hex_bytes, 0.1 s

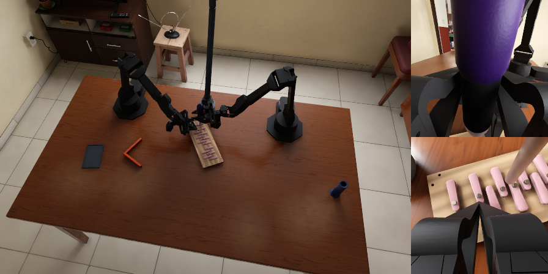R -71 1366 961, 60 80 5, 9 -1 -100, 0. L -69 1198 928, -99 0 -11, -11 1 99, 29. Camera 1395, -1 83 55, 100 1 0

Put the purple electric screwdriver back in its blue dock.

800800800800800800FFF84D801804800800800B5A
